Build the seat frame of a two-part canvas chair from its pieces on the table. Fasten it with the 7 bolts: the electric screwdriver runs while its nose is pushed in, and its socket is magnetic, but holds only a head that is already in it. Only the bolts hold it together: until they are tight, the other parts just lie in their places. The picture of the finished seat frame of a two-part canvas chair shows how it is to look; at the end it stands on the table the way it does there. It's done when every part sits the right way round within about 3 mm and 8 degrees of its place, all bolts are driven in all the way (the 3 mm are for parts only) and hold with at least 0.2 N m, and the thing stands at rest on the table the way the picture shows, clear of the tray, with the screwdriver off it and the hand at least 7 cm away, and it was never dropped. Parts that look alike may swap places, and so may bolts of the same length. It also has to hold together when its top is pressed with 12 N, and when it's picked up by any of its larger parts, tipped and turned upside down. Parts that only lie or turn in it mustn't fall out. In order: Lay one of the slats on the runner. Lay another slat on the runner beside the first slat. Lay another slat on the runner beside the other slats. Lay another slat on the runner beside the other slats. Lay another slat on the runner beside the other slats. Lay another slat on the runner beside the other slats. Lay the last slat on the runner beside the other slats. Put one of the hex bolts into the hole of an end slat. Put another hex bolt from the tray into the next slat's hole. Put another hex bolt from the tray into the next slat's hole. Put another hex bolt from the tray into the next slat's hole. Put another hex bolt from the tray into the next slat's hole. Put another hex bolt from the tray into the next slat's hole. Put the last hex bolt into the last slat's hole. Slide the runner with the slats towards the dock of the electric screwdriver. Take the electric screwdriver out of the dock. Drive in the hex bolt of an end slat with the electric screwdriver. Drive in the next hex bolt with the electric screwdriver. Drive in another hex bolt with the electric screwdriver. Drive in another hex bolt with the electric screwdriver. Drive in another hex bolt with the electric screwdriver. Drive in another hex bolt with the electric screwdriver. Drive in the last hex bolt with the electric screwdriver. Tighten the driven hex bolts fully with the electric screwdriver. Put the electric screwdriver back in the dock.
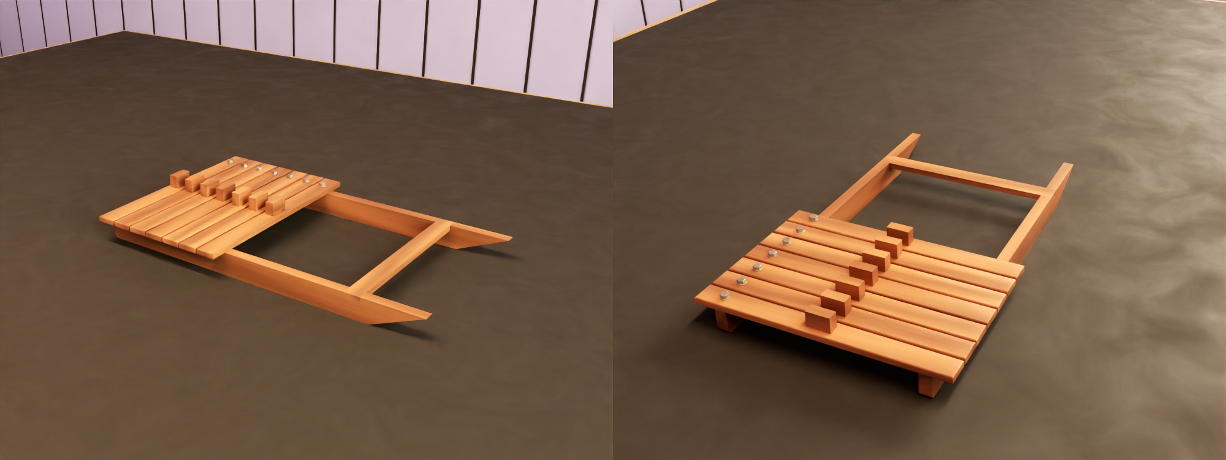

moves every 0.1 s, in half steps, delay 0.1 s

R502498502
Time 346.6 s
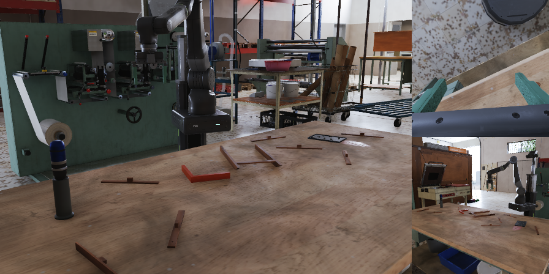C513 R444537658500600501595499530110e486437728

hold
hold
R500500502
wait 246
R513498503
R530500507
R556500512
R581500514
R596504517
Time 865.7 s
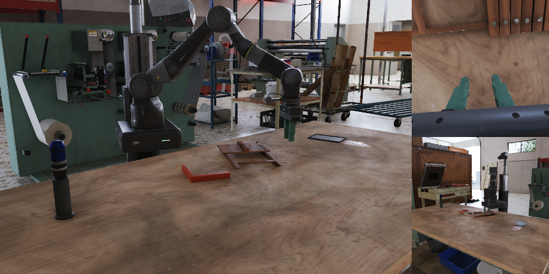C513 R578588607498600500484500599036e517474647

B523445499
B522449499
B520453500
B517459500
B514465500
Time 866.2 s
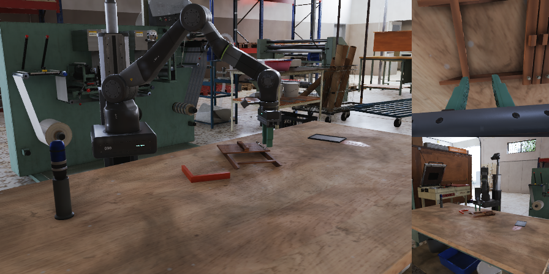C513 R555588588499600500484500599036e493474626

B512471500
B510478500
B506485500
B503492500
hold
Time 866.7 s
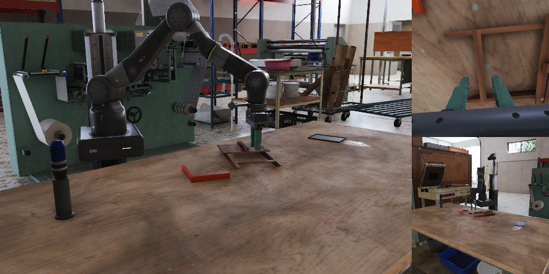C513 R545588579499600500484500599036e481474616

hold
hold
hold
hold
hold
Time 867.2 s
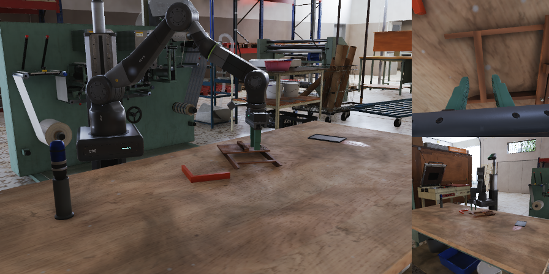C513 R545588579499600500484500599036e480474616

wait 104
R498508502
R500520502
R502538502
R502548502
R500548500
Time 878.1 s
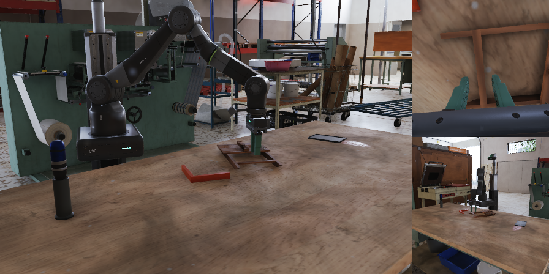C513 R545594579499600500484500599036e482476615

R498538500
R498526500
R498516500
R498510500
R498506500
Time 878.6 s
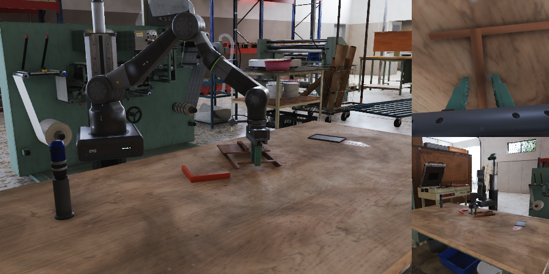C513 R545603579499600500484500599036e486482614

hold
hold
R498498500500500500464
hold
hold
hold
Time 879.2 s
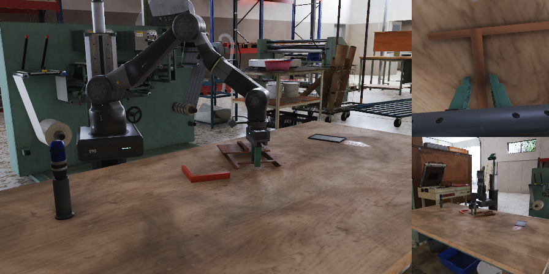C513 R545604579499600500484500599019e486483614

hold
hold
hold
hold
hold
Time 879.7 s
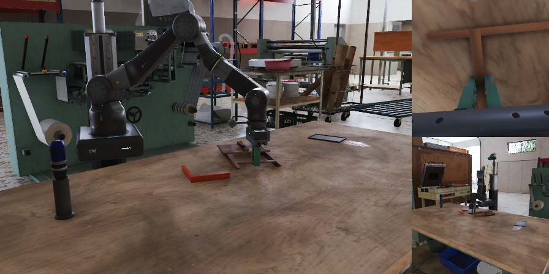C513 R545604579499600500484500599013e486483614

hold
hold
hold
hold
hold
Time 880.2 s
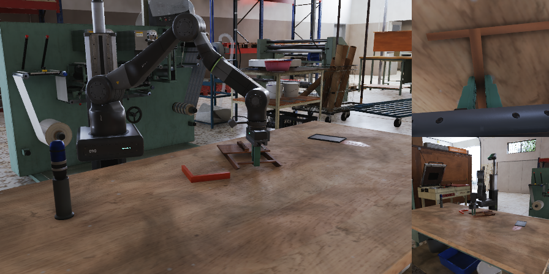C513 R545604579499600500484500599013e486483614

hold
R495498503
R487498507500498500500
R475498514
R462498521500496500500
R450498522500494500500
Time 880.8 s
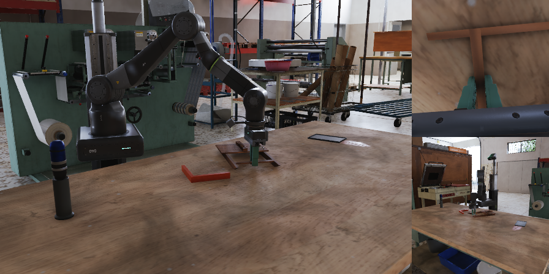C513 R543604580499600500484500599013e486481615

R443498519500492500500
R437498510502492500500
R434498501502492502500
R436498488500492502500
R438498479500492500500
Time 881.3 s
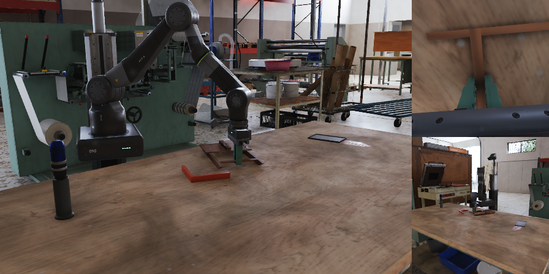C513 R528604583499600500477500597013e480473616

R443498468500492500500
R448500463500492502500
R455500457500494502500
R461500454500496500500
R470500460500496500500
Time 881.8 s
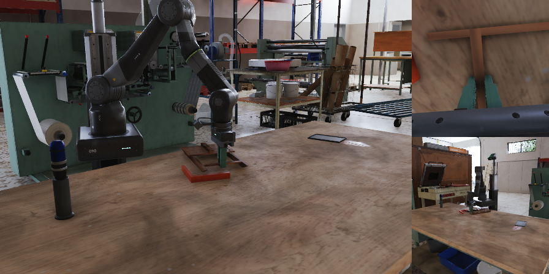C513 R514604575499600500470499596013e474469609

R477500472
R482500486
R487500495
R491500498
hold
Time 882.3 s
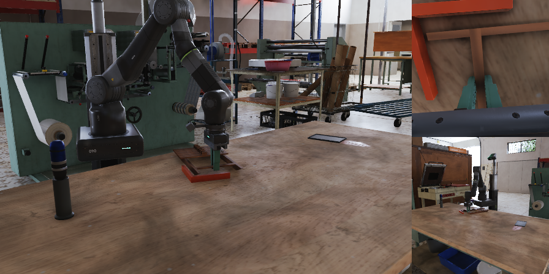C513 R509604568499600501469499595013e471469605

hold
hold
hold
hold
hold
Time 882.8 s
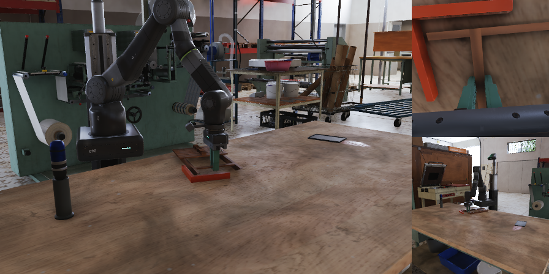C513 R508604568499600501469499595013e471469605

hold
R496500501
R494500499
R492500500
R492500500
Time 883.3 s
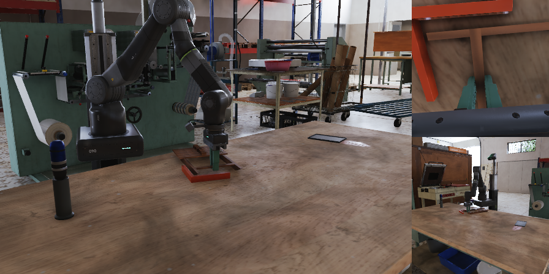C513 R508604568499600501469499595013e471469605

R494500499
R493500497
R491498498
R491498498
R494498499
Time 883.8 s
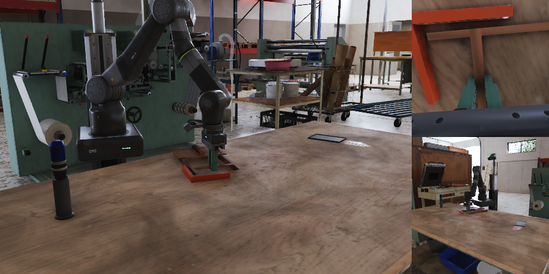C513 R507604568499600501469499595013e471468604

R494498501
R492498502
R492498500
R494498499
R494498499
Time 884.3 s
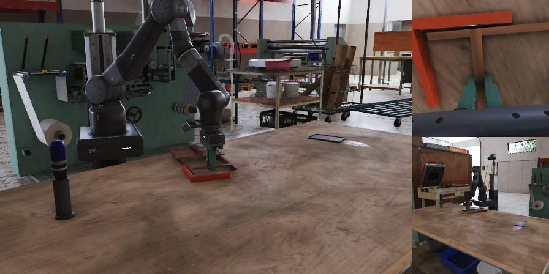C513 R505604567499600501469499595013e470468604

R494498499
R494498499
R492498500
R489498498
R498498500500500500500
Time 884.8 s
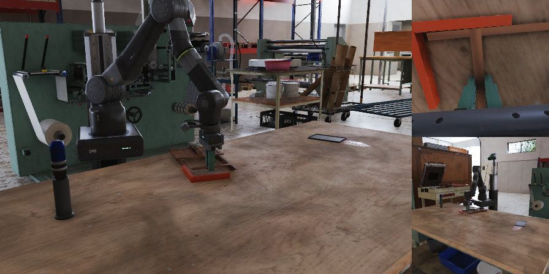C513 R505604567499600501469499595013e470467604

hold
hold
hold
hold
hold
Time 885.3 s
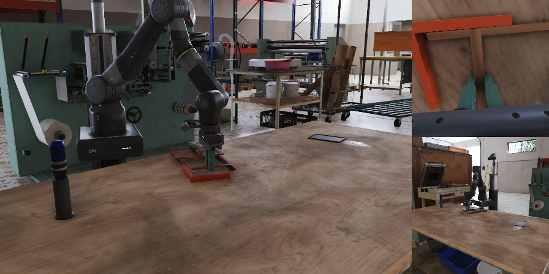C513 R505604567499600501470499595013e470468604

hold
hold
hold
hold
hold
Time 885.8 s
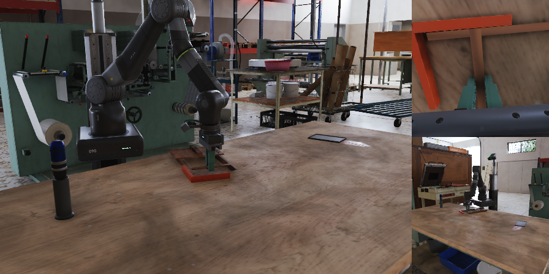C513 R505604567499600501470499595013e470468604

hold
hold
hold
hold
hold
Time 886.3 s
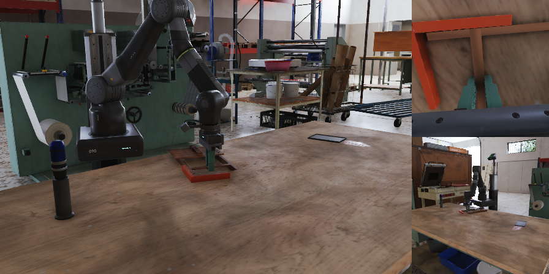C513 R505604567499600501470499595013e470468604

hold
hold
hold
hold
hold
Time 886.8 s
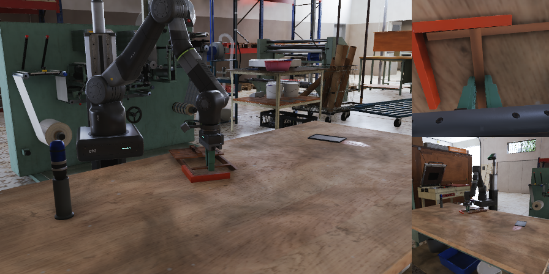C513 R505604567499600501470499595013e470468604

hold
hold
hold
hold
hold
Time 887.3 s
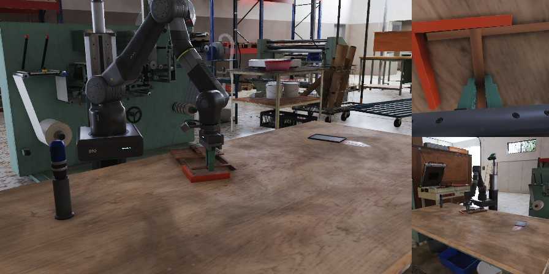C513 R505604567499600501470499595013e470468604

hold
hold
hold
hold
hold
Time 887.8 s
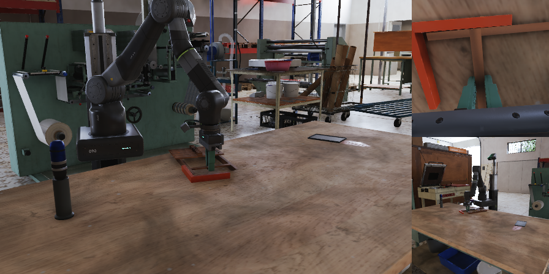C513 R505604567499600501469499595013e470468604

hold
hold
hold
hold
hold
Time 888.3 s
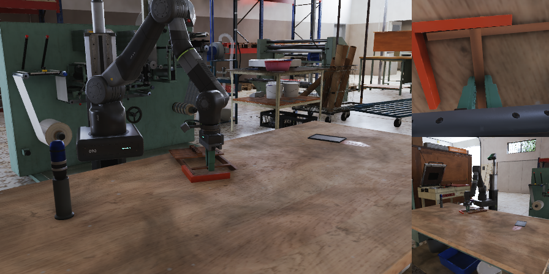C513 R505604567499600501469499595013e470468604

hold
hold
hold
hold
hold
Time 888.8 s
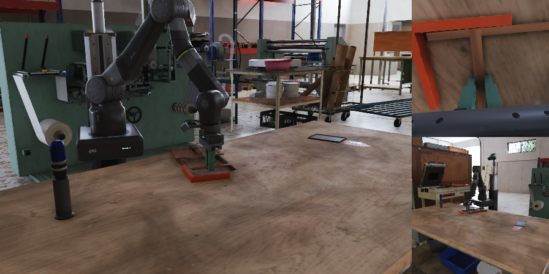C513 R505604567499600501469499595013e470468604

hold
hold
hold
hold
hold
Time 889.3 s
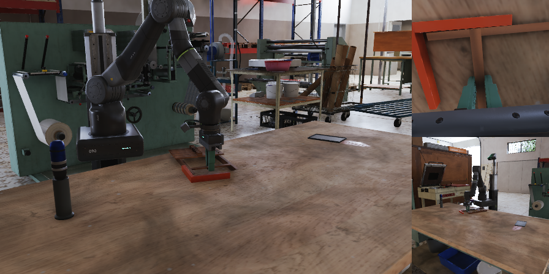C513 R505604567499600501469499595013e470468604

hold
hold
hold
hold
hold
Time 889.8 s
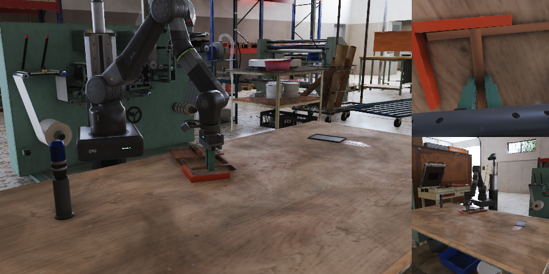C513 R505604567499600501469499595013e470468604

hold
hold
hold
hold
hold
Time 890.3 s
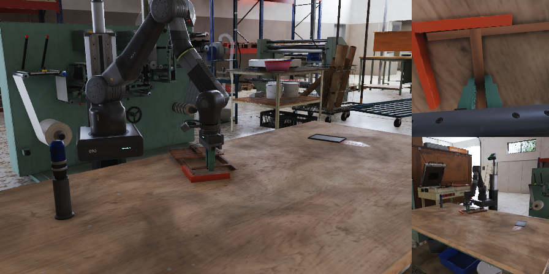C513 R505604567499600501469499595013e470468604

hold
hold
hold
hold
hold
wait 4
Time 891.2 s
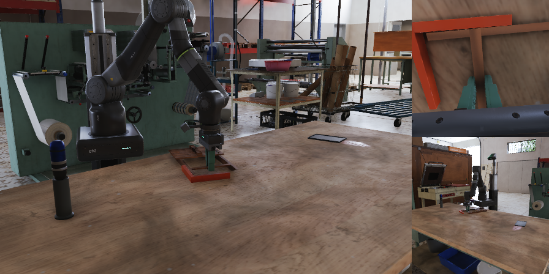C513 R505604567499600501469499595013e470468604

hold
hold
hold
hold
hold
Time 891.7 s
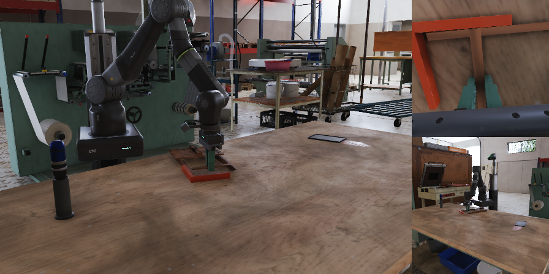C513 R505604567499600501469499595013e470468604

hold
hold
hold
hold
hold
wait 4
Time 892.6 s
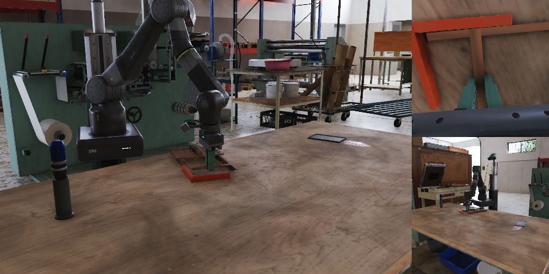C513 R505604567499600501469499595013e470468604

hold
hold
hold
hold
hold
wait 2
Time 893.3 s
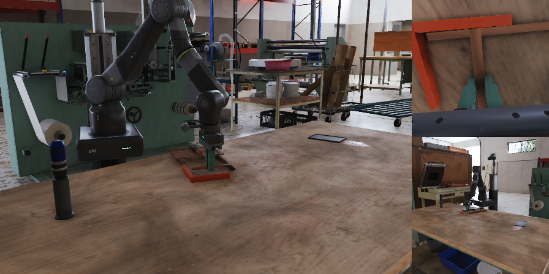C513 R505604567499600501469499595013e470468604

R496498501500498500523
hold
hold
hold
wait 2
R500494502
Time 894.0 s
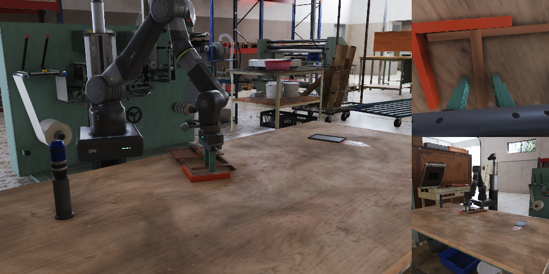C513 R504604567499600501469499595036e470468604

R500486500
R498474498
R493458497500502500500
R480442486500510500500
R466428469500520500500
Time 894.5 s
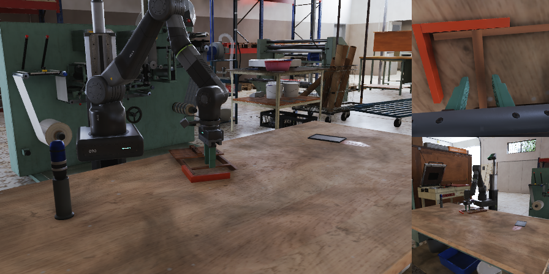C513 R504599567499600501469499595036e467464605

R448428452500528500500
R435440441500534500500
R428450435500538502522
R425452433500540502500
R427452433498542500500
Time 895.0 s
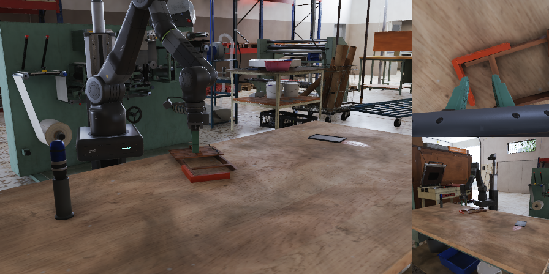C513 R491582554499600501495499600036e452455602

R427454433498542500500
R427458431500540500500
R426460429500540500500
R425462431500542502500
R425462431500542502500
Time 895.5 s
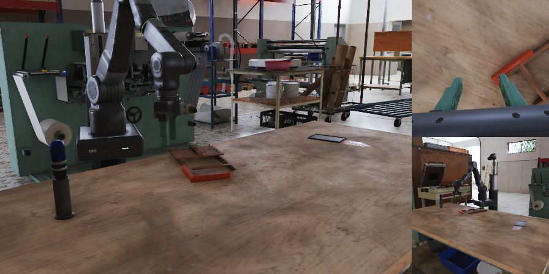C513 R472570535500600501533499594058e439451596

R425462431498540500500
R425464433498540500500
R423466434500542500500
R421468432500542500500
R420468430498542500500
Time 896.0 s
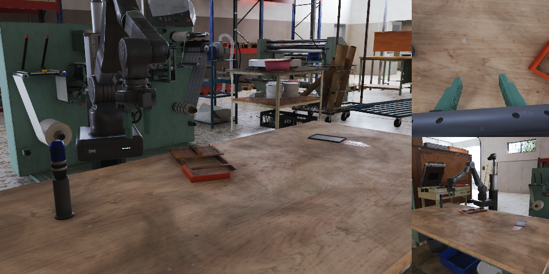C513 R452561516500600501567499575058e429451589

R425468431498542502500
R427468431500542502500
R427470431500542500500
R425472431500542500500
R425470431500542500500
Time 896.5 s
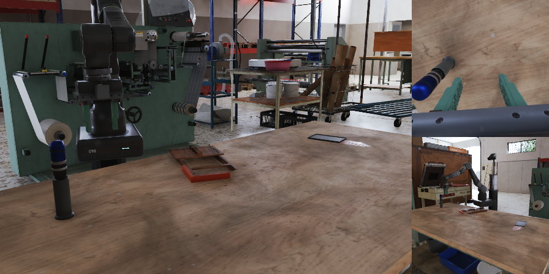C513 R432553497500600502590500543058e420454580

R434476437498538500500
R448484450498530500500
R463492465500520500500
R477498479500512500500
R487502489498508500500
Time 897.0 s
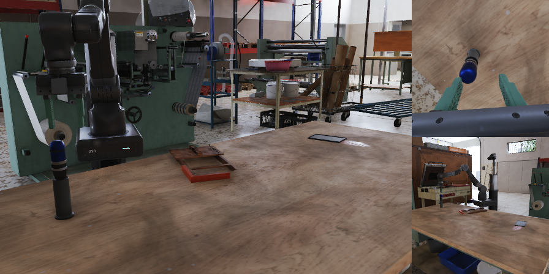C513 R416548482500600502599499514058e414461570

R493506497
hold
hold
hold
hold
hold
